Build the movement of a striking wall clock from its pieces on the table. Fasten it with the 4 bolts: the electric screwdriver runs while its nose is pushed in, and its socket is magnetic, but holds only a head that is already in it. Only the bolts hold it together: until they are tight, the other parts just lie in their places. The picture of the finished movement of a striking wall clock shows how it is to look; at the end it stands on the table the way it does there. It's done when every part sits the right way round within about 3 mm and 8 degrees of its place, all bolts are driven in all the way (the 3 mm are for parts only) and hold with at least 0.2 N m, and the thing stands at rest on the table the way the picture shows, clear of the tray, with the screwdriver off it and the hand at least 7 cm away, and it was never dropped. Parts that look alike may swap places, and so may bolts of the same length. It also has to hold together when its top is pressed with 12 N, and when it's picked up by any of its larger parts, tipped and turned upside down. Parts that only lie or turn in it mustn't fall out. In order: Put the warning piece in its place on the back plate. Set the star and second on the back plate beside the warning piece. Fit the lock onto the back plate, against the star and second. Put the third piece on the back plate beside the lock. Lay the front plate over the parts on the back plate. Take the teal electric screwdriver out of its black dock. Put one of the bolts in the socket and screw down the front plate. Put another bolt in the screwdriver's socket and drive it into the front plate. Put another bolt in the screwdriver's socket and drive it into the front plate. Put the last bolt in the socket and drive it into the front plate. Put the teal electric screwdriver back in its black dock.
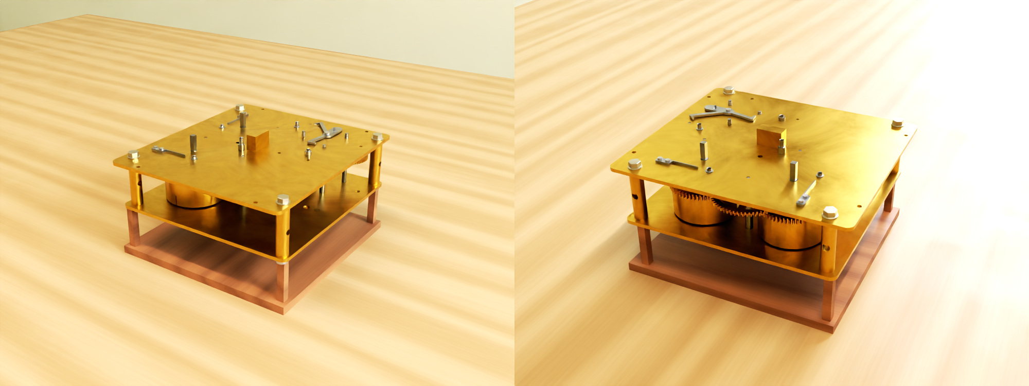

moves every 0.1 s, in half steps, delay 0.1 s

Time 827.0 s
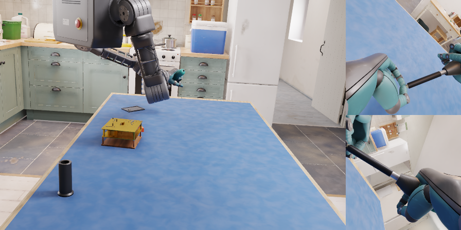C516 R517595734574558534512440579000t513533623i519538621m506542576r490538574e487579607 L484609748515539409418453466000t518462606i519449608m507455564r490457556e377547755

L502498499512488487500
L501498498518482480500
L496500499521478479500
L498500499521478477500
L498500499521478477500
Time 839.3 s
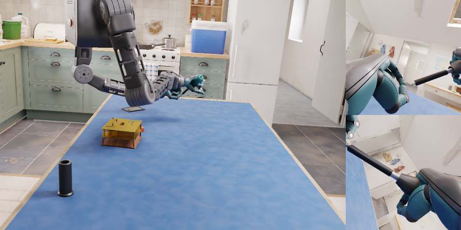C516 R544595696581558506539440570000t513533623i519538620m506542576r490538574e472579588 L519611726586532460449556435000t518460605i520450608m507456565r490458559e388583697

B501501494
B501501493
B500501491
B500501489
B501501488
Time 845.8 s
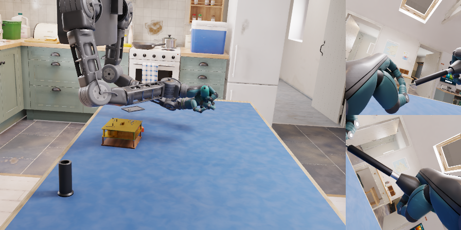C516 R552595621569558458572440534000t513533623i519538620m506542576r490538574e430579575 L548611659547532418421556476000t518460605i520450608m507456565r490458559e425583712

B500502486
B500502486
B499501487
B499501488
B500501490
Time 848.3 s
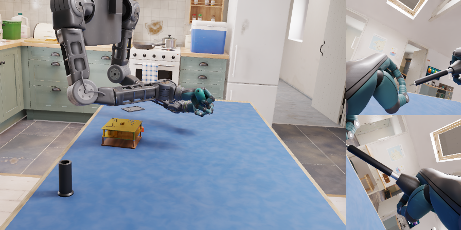C516 R545595604562558448576440523000t513533623i519538620m506542576r490538574e418579576 L548611642534532412418556489000t518460605i520450608m507456565r490458559e434583712

B499501484
B499501484
B499502483
B499503483
B499503482
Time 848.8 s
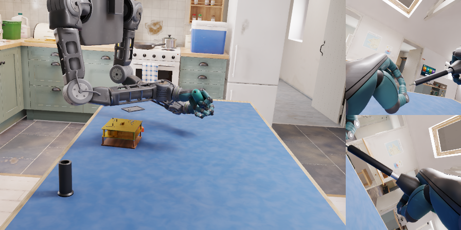C516 R542595597559558444577439519000t513533623i519538620m506542576r490538574e414579577 L547611635529532410417556493000t518460605i520450608m507456565r490458559e436583712

B499502482
B499502481
B499502481
B499502482
B499502482
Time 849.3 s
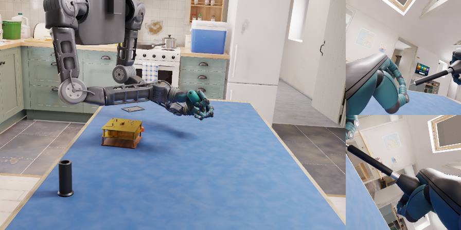C516 R538595590555558440578439514000t513533623i519538620m506542576r490538574e409579578 L545611628523532408417556499000t518460605i520450608m507456565r490458559e440583711

B499502482
B499502482
B499502483
B499502484
B499502485
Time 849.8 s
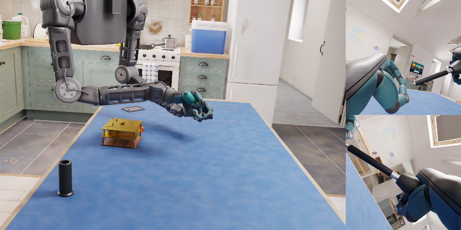C516 R533595583551558437579439509000t513533623i519538620m506542576r490538574e404579580 L543611620517532407417556504000t518460605i520450608m507456565r490458559e443583711

B499501485
B499501486
B500501487
B500502488
B499501489
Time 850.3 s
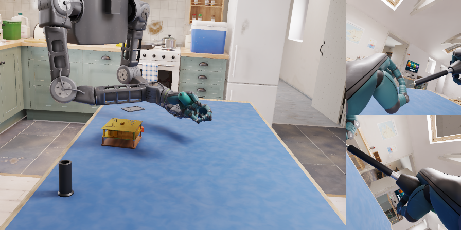C516 R529595578548558434579440505000t513533623i519538620m506542576r490538574e399579581 L541611615512532406417556508000t518460605i520450608m507456565r490458559e446583710

B499501490
B499501491
B499501493
B500501494
B500500495
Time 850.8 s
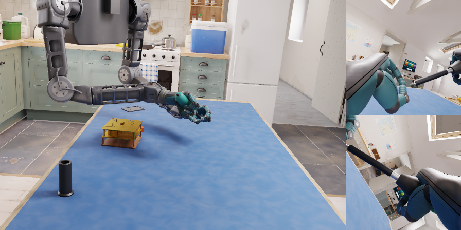C516 R526595575546558433580440502000t513533623i519538620m506542576r490538574e397579582 L539611611509532406418556511000t518460605i520450608m507456565r490458559e448583709

hold
B500500498
hold
hold
B500500498
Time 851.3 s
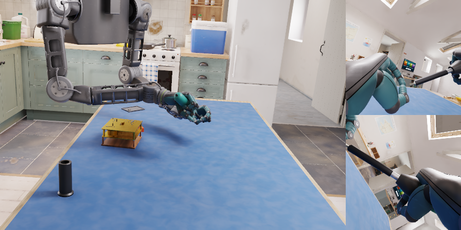C516 R526595574545558432580439501000t513533623i519538620m506542576r490538574e396579583 L539611610508532406418556512000t518460605i520450608m507456565r490458559e448583709

B500501496
B499501494
B499500493
B500501492
B500501491
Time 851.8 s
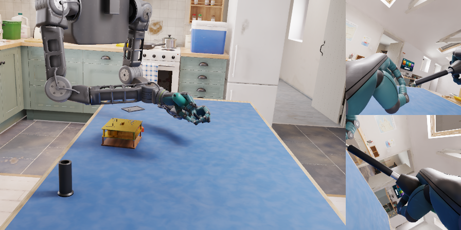C516 R524596572544558432580440500000t513533623i519538620m506542576r490538574e394579583 L537611608507532405418556513000t518460605i520450608m507456565r490458559e449583709

B499501490
B499501488
B499501487
B499501486
B499501486
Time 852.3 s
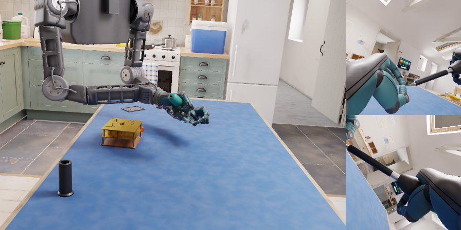C516 R520595568541558430580439496000t513533623i519538620m506542576r490538574e391579585 L535611603503532405419556517000t518460605i520450608m507456565r490458559e451583708

B499502485
B499502484
Ri505478484 B499501483
B499501483
B499501482
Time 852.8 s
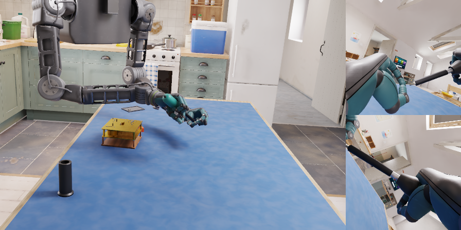C516 R514595563537558428579440492000t513533623i519538620m506542576r490538574e387579587 L532611597497532405420556521000t518460605i520450608m507456565r490458559e454583707

B498502482
B498502482
B499501482
B499501481
B499501481
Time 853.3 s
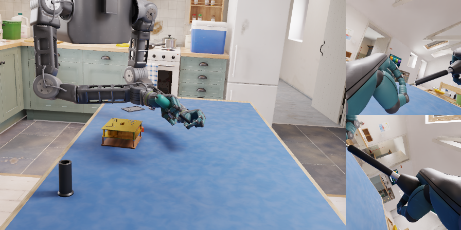C516 R508595558532558425578440487000t513533623i519538620m506542576r490538574e382579590 L527611591491532406421556527000t518460605i520450608m507456565r490458559e456583705

B498501482
B498501483
B499502483
B499502483
B499501484
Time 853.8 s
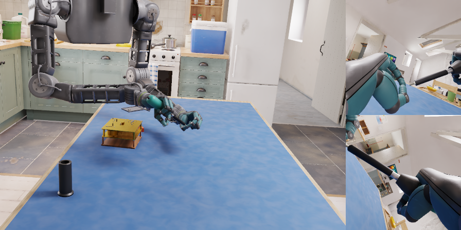C516 R501595552527558423577440481000t513533623i519538620m506542576r490538574e377579593 L522611584485532406423556532000t518460605i520450608m507456565r490458559e459583703

B499500485
B499500486
B499501487
B499501487
B499501488
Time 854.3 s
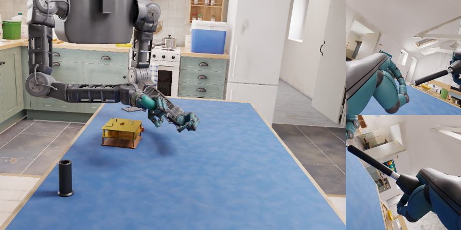C516 R494595549523558422576440477000t513533623i519538620m506542576r490538574e373579596 L518611579480532407425556536000t518460605i520450608m507456565r490458559e461583701

B499501490
B499501491
B500500492
B500500494
B500500495
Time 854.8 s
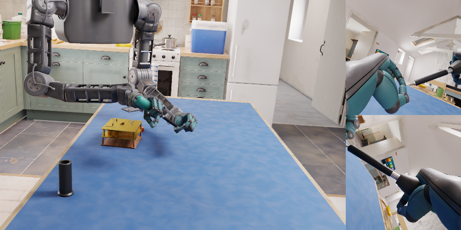C516 R490595546520558421575440475000t513533623i519538620m506542576r490538574e371579598 L515611576477532408426556538000t518460605i520450608m507456565r490458559e462583700

hold
B500500498
B499500497
B499501489
B498502478
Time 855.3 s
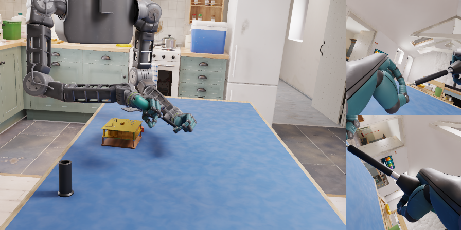C516 R489595545519558421575440474000t513533623i519538620m506542576r490538574e370579598 L513611575475532409427556539000t518460605i520450608m507456565r490458559e463583699

B498501473
B499500481
hold
hold
hold
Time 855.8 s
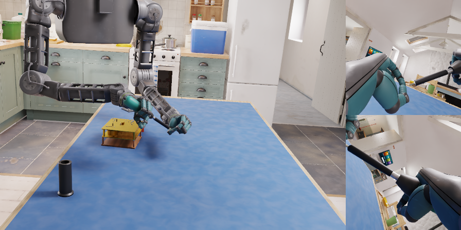C516 R481595542514558420573439469000t513533623i519538620m506542576r490538574e366579602 L508611570470532410429556543000t518460605i520450608m507456565r490458559e465583697

hold
hold
hold
hold
hold
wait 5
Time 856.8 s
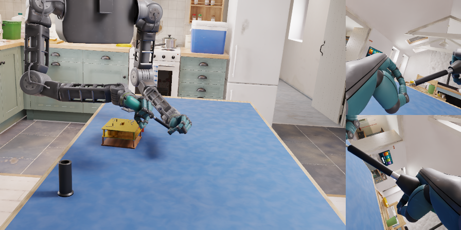C516 R481595542514558420573440469000t513533623i519538620m506542576r490538574e366579602 L508611570470532410429556543000t518460605i520450608m507456565r490458559e465583697

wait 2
R499492504500496500500 L507498504
R500484508498492501500 L514498508
R499474516496486501500 L525496514
R497464524491478502500 L536496519500502500500t500499500m500500501
R495454530489472503500 L539498524502508501500
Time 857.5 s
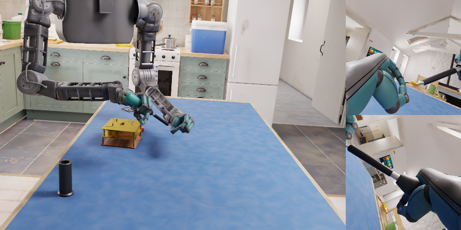C516 R481591544520556419576439477000t513533623i519538620m506542576r490538574e363579601 L511610572470532410429556544000t518460605i520450608m507456565r490458559e466583698

R494450534487468502500 L537502523503512503500
R496450534485466502500 L527504521503516505500i500501499m499500502r500500501
R494456534485466502500 L518506518505522506500t500501501i499497500m499501505r500501504
R495462532485466502500e456472458 L510508515507524506500t500502501i499494500m499501507r500501506
R497466532485466502500 L511510514507524506500t500502501i499494500m500500506e573484515
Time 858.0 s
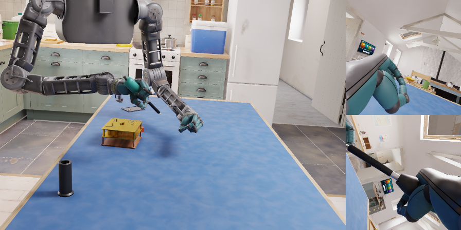C516 R481579554543545422579439508000t513533623i519538620m506542576r490538574e351575593 L518612578456534417435552555000t518461606i519448608m506457570r490459561e480581703

R495466530483466501500 L507510512508524507500m500500502r500501503
R497468532483466501500 L507508511511524505500t500502500m500500501
R496472534483466501500 L505508512513524506500r500500501
R496474534485466502500 L503508509513524506500i500499500m500500501
R497476532485466502500 L503510509513524506500t500501500
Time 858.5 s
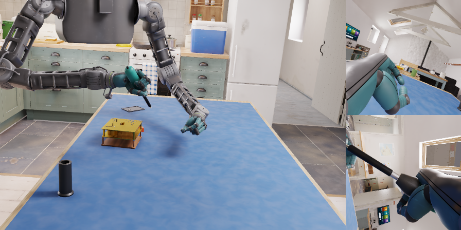C516 R480571563565533432572444542000t513533623i519538620m506542576r490538574e342568585 L519614582437537432446543573000t518464606i519443608m506457574r490460566e498577706

R497478532484466499500 L502510509515522506500t500501500i500498500
R495482532484468499500 L500508508515522506500
R497484532483468501500 L497508510515522506500t500502500
R498484529481466501500 L498508506517520505500t500501500
R498486527482466499500e504512516 L496508505518520503500t500502500i499499500
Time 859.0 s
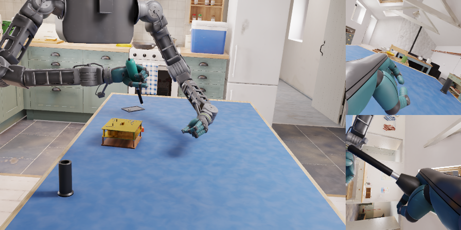C516 R480565572583523450555453569000t513533623i519538620m506542576r490538574e337565584 L518617585423541451460529587001t518465606i519441608m506457574r490460566e510572703

R497490532484466499500 L496510507518520503500t500501500
R497490532484468499500 L494512507518520503500
R498490529482468499500 L490510505518520503500i500499500
R500494529482466499500 L489508507520518504500t500501500
R502498530484466499500 L487508509520518502500
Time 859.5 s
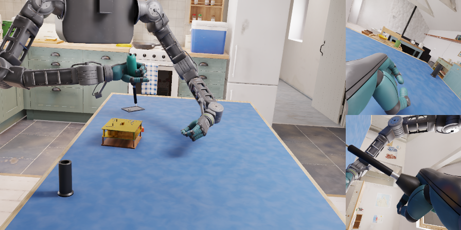C516 R480562582595514474530466589000t513533623i519538620m506542576r490538574e339567586 L516620587415544473476513596003t517466606i518440608m506457574r490460566e518567699

R500500529484466499500 L486510506521518500500
R500502529484466499500 L482510505521516498500
R499504531484466499500 L480510504521516498500
R499506531484466499500 L480510504521516498500
R501508532484466499500 L480510503522514496500
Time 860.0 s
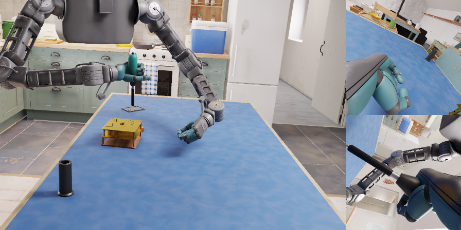C516 R480563591599510502500481598000t513533623i519538620m506542576r490538574e345566581 L511622590412548495491494599004t517467606i518439608m506457574r490460566e524564694

R502510530484466497500e538498484 L479510502523514494500
R501512532484466497500 L476510503523514492500
R501518532484466497500 L472510504523512492500
R502522530484466497500 L470510504522510490500
R502528528485468500500 L468512503522510488500
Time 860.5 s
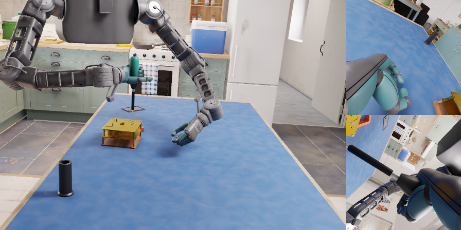C516 R480567600595508531469496595000t513533623i519538620m506542576r490538574e354565577 L505625592416551515501473596004t517467606i518439608m506457574r490460566e527561689

R503530526487472500500 L466512502520508487500
R502534521492478500500 L466512502521506485500e511486483
R500538515494484500500 L466510502522504483500
R498540508 L468512503520504483500
R498540501 L466512502520502483500
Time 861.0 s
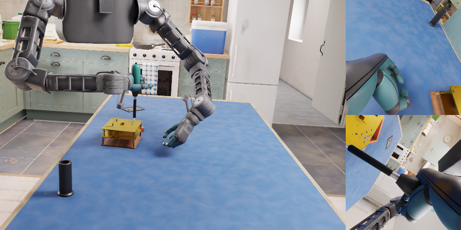C516 R480576607587509549450504587000t513533623i519538620m506542576r490538574e363565576 L496629593424557531502455589004t517467606i518439608m506457574r490460566e530557684

R499536502 L468510503517500484500
R502530501497500503500 L472508502515500486500
R502522501 L479506500510500488500
R501514498 L485502500507500492500
L494502500
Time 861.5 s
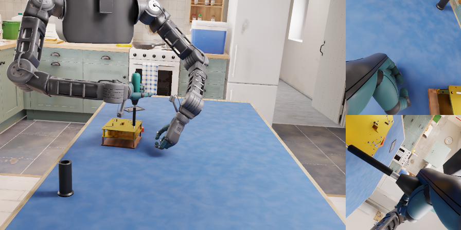C516 R479584607586511549450505587000t513533623i519538620m506542576r490538574e364566578 L489631594432562539496444582004t517467606i518439608m506457574r490460566e530557680

L500500500
hold
R500500500
hold
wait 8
R501502498
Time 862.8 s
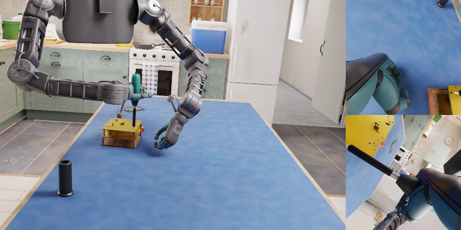C516 R480585607586511549450505587000t513533623i519538620m506542576r490538574e365566578 L489631594432562539495443582004t517467606i518439608m506457574r490460566e530557680

R501504498
R502506499500500500500
R502504501
hold
hold
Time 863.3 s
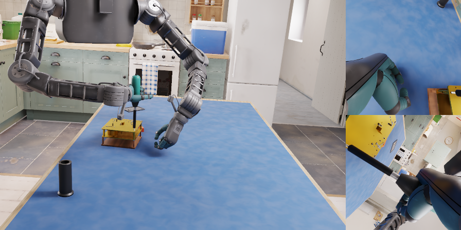C516 R480586607587510549450505587000t513533623i519538620m506542576r490538574e365567578 L489631594432562539495443582004t517467606i518439608m506457574r490460566e530557680

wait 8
R500500500
hold
R501502498
R501502498
hold
R500500500
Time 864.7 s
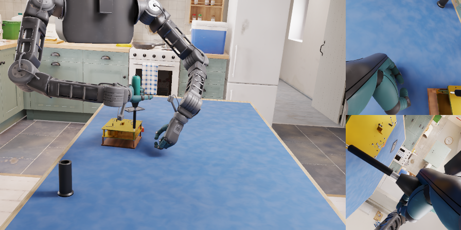C516 R480586607587510549450505587000t513533623i519538620m506542576r490538574e365567578 L489631594432562539495443582004t517467606i518439608m506457574r490460566e530557680

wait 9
R500502500
R500504500
R500506500
R501504498
hold
R500500500
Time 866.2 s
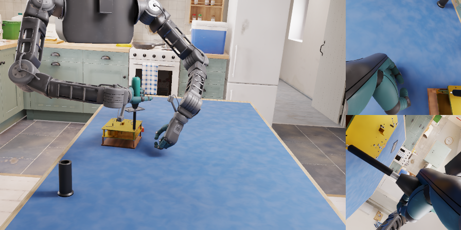C516 R480588607587510549450505587000t513533623i519538620m506542576r490538574e365567579 L489631594432562539495443582004t517467606i518439608m506457574r490460566e530557680

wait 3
R500500500
R500506500
R500512500
R500516500
R500518500
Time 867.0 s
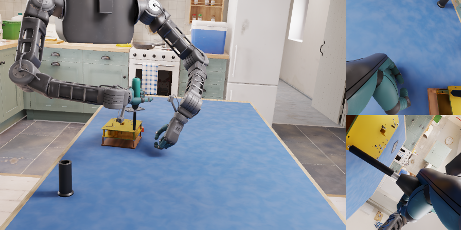C516 R480589607587510549450505587000t513534623i519538620m506542576r490538574e366567579 L489631594432562539495443582004t517467606i518439608m506457574r490460566e530556680

R498518499
hold
R496514499
hold
hold
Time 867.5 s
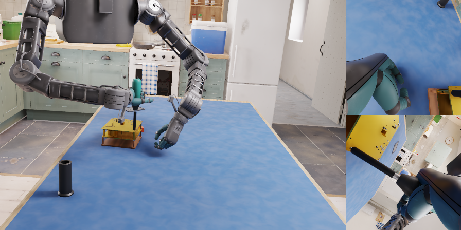C516 R480590607586512549450504587000t513534623i519538620m506542576r490538574e366567579 L489631594432562539495443582004t517467606i518439608m506457574r490460566e530557680

hold
hold
R496514499
hold
hold
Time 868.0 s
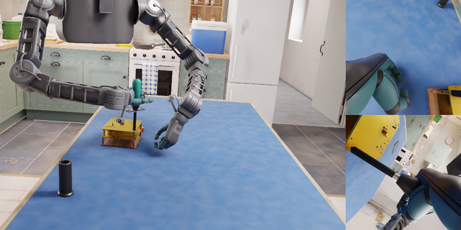C516 R480590607586512549450504587000t513534623i519538620m506542576r490538574e366567579 L489631594432562539495443582004t517467606i518439608m506457574r490460566e530557680

hold
R496514499
hold
R496514499
hold
